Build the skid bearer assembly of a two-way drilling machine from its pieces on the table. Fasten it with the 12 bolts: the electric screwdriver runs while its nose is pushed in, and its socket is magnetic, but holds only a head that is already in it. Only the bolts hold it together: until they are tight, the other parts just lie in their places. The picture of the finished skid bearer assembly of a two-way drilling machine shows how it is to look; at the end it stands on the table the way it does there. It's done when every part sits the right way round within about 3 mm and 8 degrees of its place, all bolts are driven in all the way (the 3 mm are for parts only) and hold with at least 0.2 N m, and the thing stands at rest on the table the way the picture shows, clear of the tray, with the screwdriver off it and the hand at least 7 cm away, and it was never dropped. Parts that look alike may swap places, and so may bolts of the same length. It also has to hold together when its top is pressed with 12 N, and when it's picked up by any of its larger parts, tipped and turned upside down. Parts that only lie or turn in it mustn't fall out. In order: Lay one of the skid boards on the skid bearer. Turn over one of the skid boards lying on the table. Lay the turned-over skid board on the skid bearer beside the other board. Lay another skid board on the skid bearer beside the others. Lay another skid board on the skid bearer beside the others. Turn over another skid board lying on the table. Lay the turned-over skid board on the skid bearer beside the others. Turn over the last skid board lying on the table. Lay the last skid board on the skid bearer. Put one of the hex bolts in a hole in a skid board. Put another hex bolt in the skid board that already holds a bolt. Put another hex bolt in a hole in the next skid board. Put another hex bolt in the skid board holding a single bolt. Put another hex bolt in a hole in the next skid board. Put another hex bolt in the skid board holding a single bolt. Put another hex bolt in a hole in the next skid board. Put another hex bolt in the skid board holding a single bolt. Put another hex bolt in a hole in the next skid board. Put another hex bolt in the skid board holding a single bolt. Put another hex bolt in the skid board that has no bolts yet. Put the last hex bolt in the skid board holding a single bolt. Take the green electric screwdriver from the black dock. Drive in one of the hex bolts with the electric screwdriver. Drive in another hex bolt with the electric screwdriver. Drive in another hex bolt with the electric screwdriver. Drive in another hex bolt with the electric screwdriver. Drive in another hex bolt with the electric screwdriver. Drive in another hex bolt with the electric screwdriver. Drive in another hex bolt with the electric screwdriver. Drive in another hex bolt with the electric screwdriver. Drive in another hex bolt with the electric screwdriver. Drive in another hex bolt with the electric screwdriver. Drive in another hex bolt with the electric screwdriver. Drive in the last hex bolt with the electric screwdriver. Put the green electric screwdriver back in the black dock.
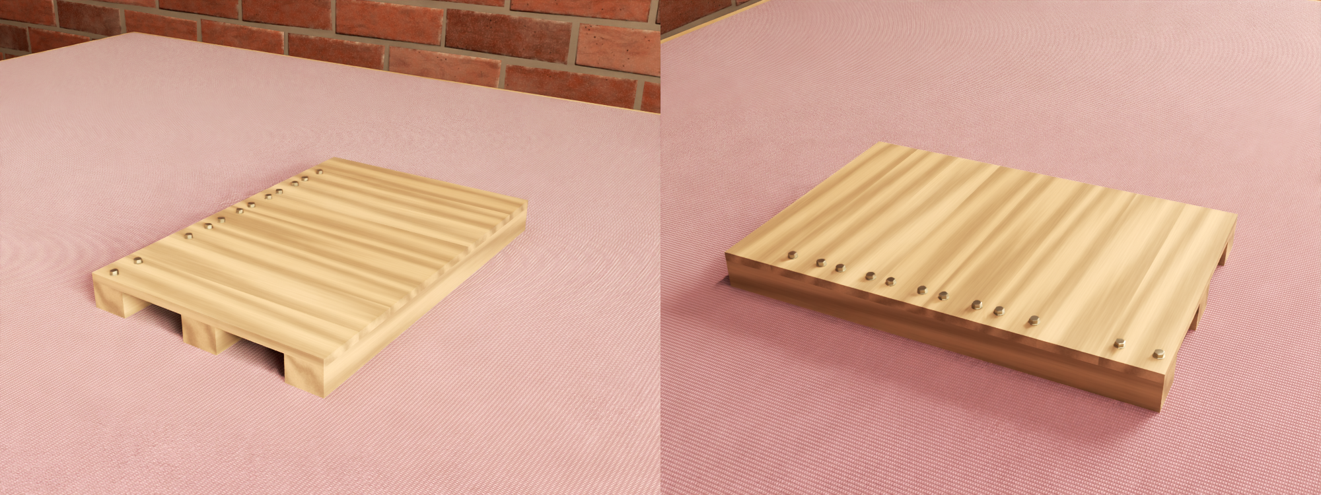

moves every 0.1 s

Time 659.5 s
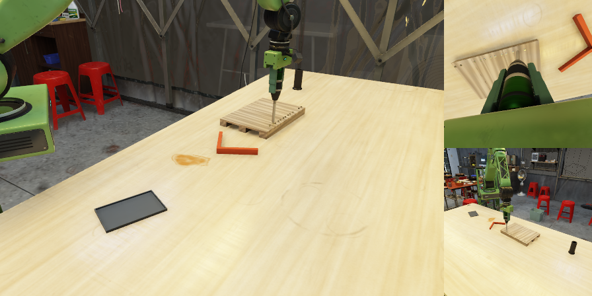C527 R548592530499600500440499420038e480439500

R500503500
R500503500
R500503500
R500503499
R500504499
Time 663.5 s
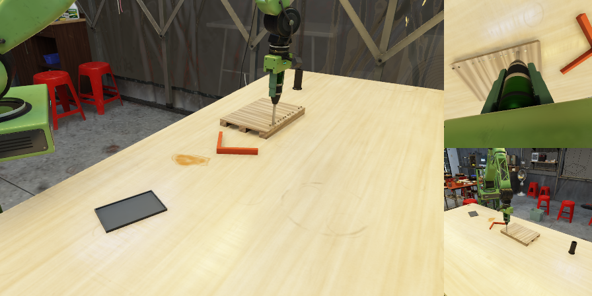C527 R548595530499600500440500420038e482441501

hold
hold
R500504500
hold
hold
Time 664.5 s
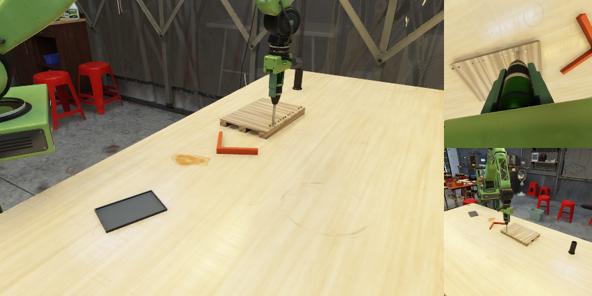C527 R548595530499600500440500420038e482441501

hold
hold
hold
hold
hold
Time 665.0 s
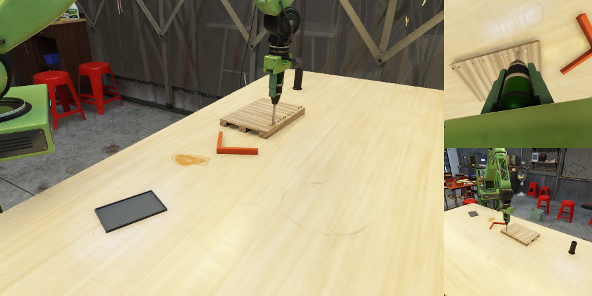C527 R548595530499600500440500420038e482441501

hold
hold
hold
hold
hold
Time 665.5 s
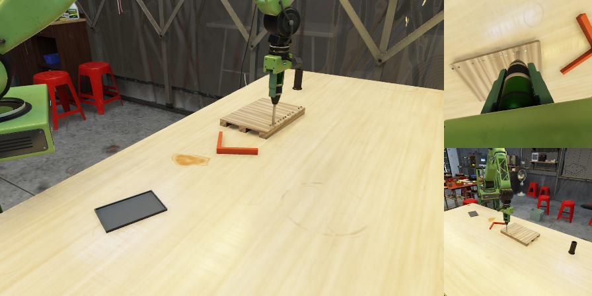C527 R548595530499600500440500420038e482441501

hold
hold
hold
hold
hold
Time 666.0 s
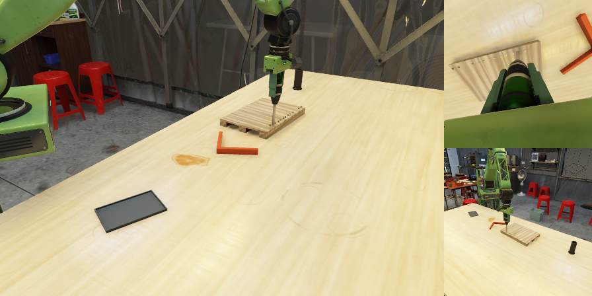C527 R548595530499600500440500420038e482441501

hold
hold
hold
R500487500
R500464500
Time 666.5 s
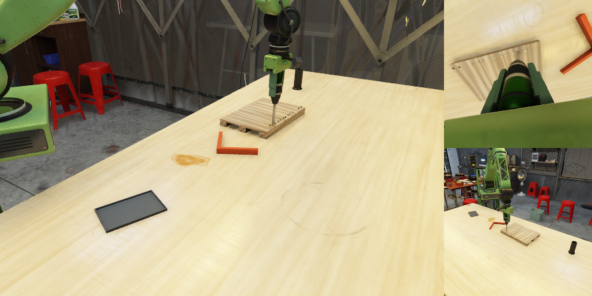C527 R548594530499600500440499420038e481440500

R495467494
R489490486
R491512486
R495515492
R498510498
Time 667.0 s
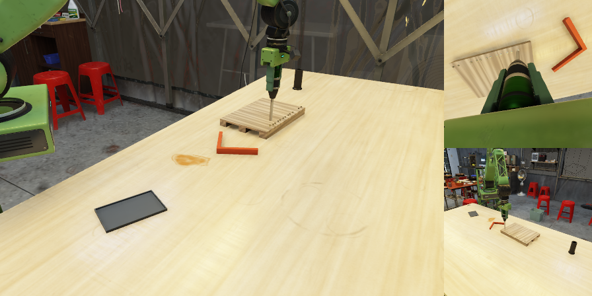C527 R545589526499600500440500420038e478435497

hold
hold
hold
hold
hold
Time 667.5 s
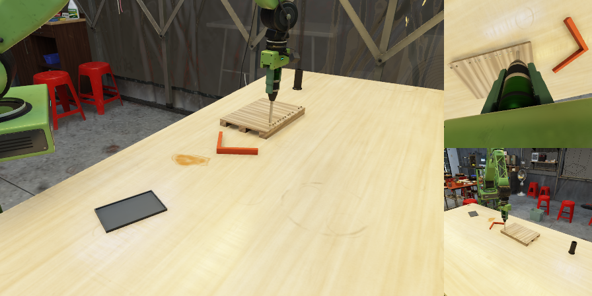C527 R545591526499600500440499420038e479436497

hold
hold
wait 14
R500501500
R499503500
R499504500
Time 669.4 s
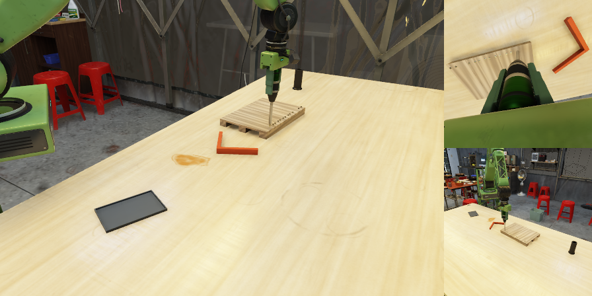C527 R545592526499600500440499420038e479436497

R499504500
R500503500
hold
R500501500
R500502500
R500503500
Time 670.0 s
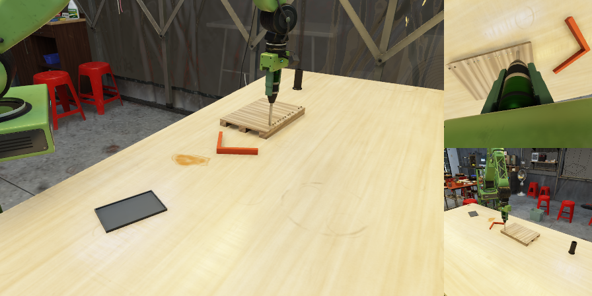C527 R544593526499600500440499420038e479437498

hold
R500503500
hold
hold
hold
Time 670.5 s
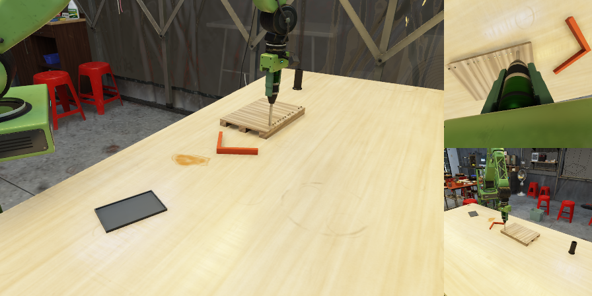C527 R545593526499600500440500420038e480437498

R500502499
hold
R500503500
hold
hold
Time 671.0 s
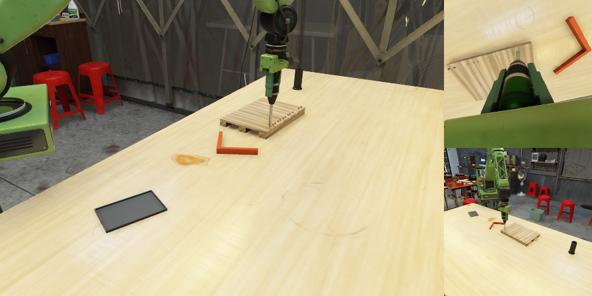C527 R545593526499600500440500420038e480438498

R500503500
hold
hold
R500503500
hold
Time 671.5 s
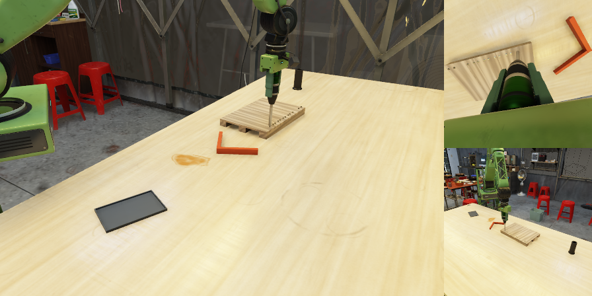C527 R545594526499600500440500420038e480438498

hold
R499503500
hold
R500503500
hold
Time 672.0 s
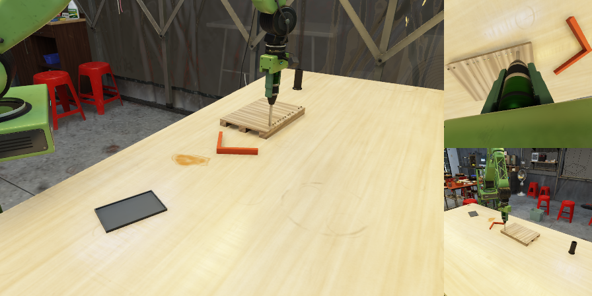C527 R544594526499600500440500420038e480438498

hold
hold
hold
R500504500
hold
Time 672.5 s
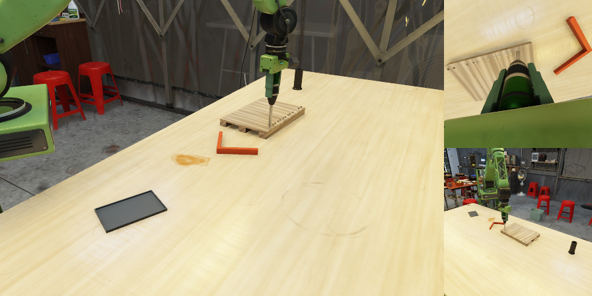C527 R545594526499600500440500420038e480438498

hold
hold
hold
R500504499
hold
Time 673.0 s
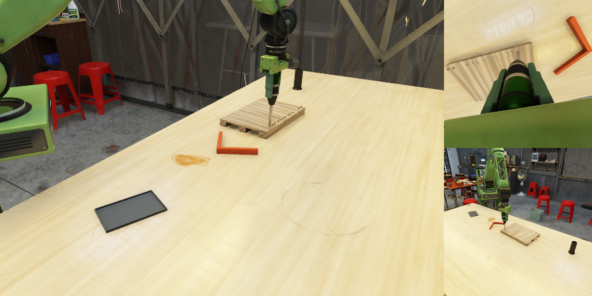C527 R545594526499600500440500420038e480438498

hold
hold
hold
hold
R500503500
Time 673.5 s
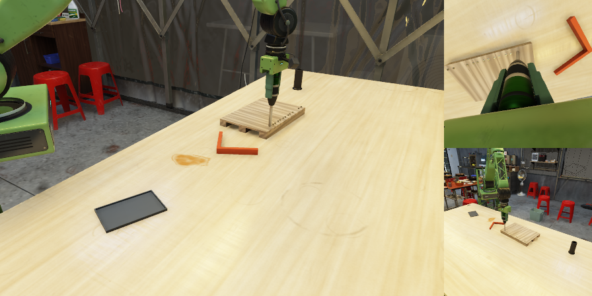C527 R545595526499600501440500420038e480438498

hold
hold
hold
R500504500
hold
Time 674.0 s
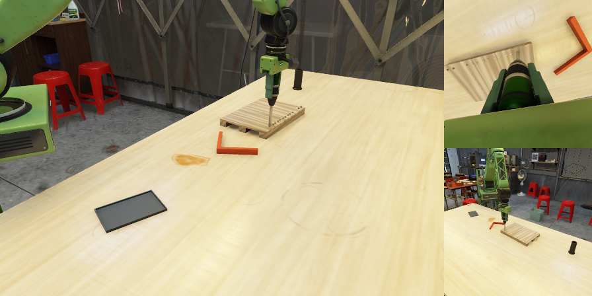C527 R545595526499600500440500420038e481439498

hold
hold
hold
hold
hold
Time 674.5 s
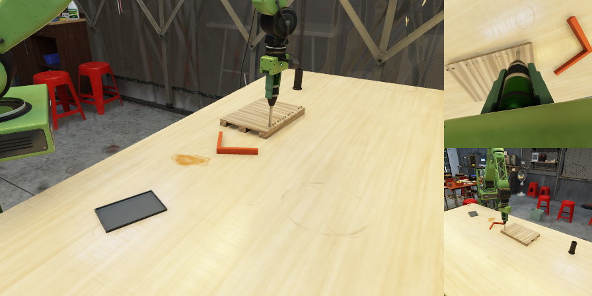C527 R545595526499600500440499420038e481439498

R500504500
hold
hold
hold
hold
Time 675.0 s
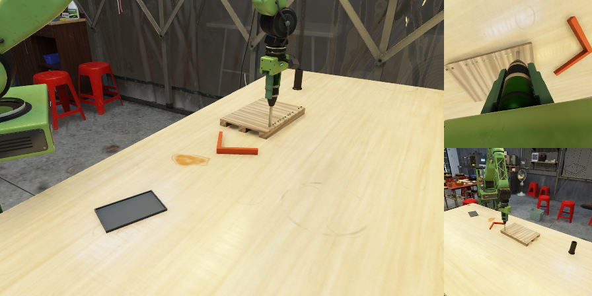C527 R545595526499600500440499420038e481439498

hold
hold
R500504499
hold
hold
R500503500
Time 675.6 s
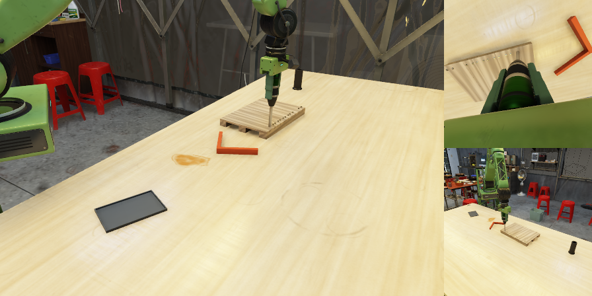C527 R545595526499600500440500420038e481439498

hold
hold
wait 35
R500501500
R499483500
R498463501
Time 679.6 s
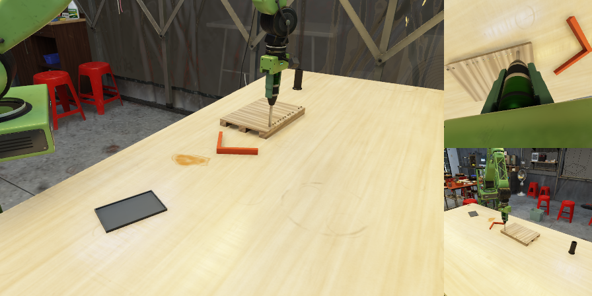C527 R545593526499600500440499420038e479437498

R498466501
R500484501
hold
hold
hold
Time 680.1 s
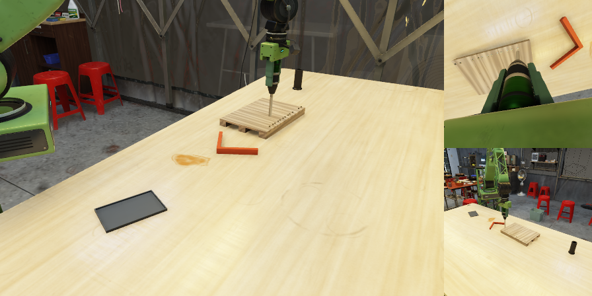C527 R544584526499600500440499420038e475432496

hold
hold
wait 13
R500496500
R500485500
R501474503500502499500
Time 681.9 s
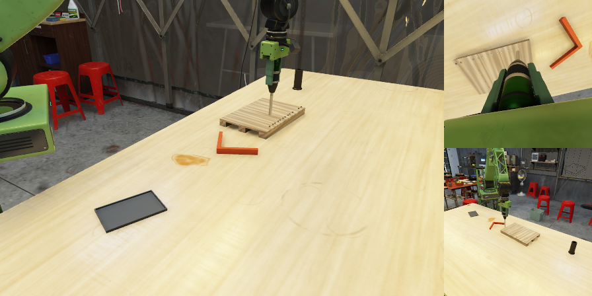C527 R544582526499600500440499420038e474431496

R505464511501507498500
R510463519502513498500
R514468525501518498500
R516477531501522499500
R517489537500526501500
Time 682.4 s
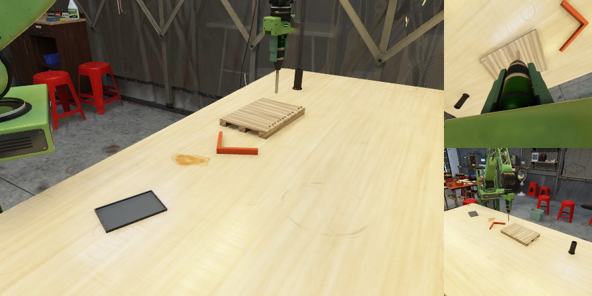C527 R550565537502600501421503438038e468426498

R518497538500528502500
R517501536500527501500
R515501533500524501500
R513501528500520501500
R510503521500515501500
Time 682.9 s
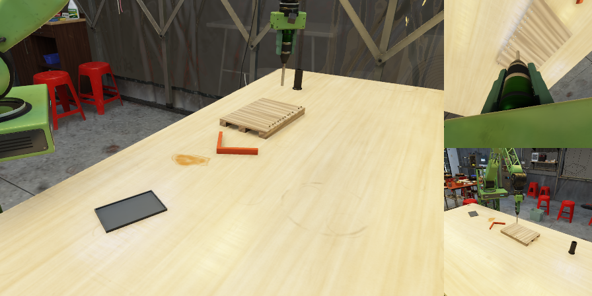C527 R559566555499600500402499480038e474437509

R504501511500508500500
R501499503
hold
hold
hold
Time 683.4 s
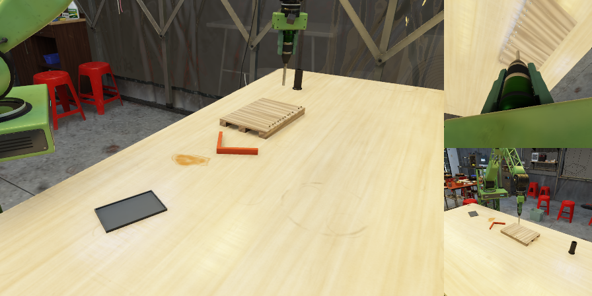C527 R560566557499600500401499487038e475439511

B504503501
B511507502
B520513503
B528518505
B536523507
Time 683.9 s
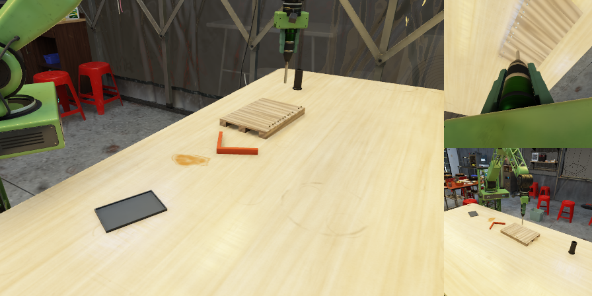C527 R564566567499600500401499486038e479439519

B542527508
B548530508
B553533509
B556535510
B558535511
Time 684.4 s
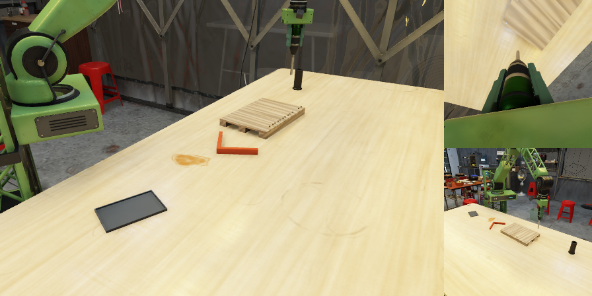C527 R576566600499600500401499483038e493439550

B559535511
B559534510
B557532510
B554530510
B549528509
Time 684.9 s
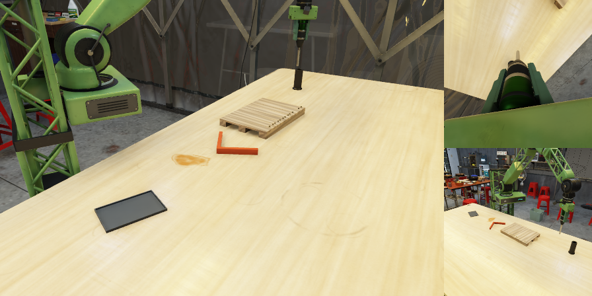C527 R590566639499600500402499479038e509439585

B544524507
B537519506
B529516505
B521511504
B512506502
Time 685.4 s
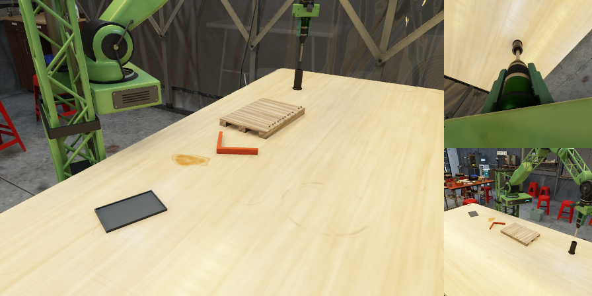C527 R598566661499600500403499477038e518439606

hold
R499498500501500500500
hold
R500499500
hold
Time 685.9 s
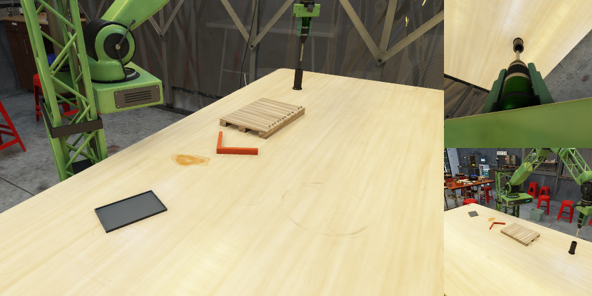C527 R599566662499600500403499477038e518439606

hold
hold
hold
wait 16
R500501500
R499509500
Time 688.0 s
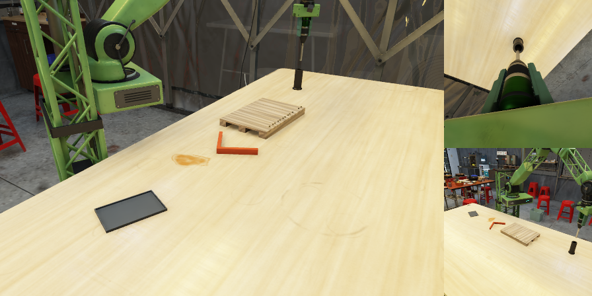C527 R598567662499600500403499477038e519439607

R499519500
R499527499
R500530499
R499531500
R499530501
